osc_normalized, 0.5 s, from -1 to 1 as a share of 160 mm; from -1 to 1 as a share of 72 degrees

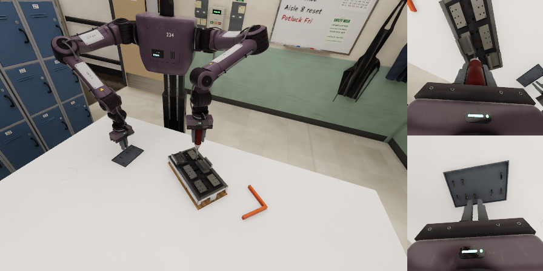R 403 -172 43, 1 0 -100, 91 -41 0, 10. L 475 234 219, 0 1 -100, 24 -97 -1, 33. Base. Camera 1137 272 753, -79 -2 -61, -9 99 9

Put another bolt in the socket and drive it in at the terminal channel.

[-0.001, -0.005, 0.003, -0.006, 0.003, 0.000, 0.81, -0.001, -0.003, -0.028, 0.000, 0.000, 0.000, 0.57, 0.000, 0.000, 0.000]
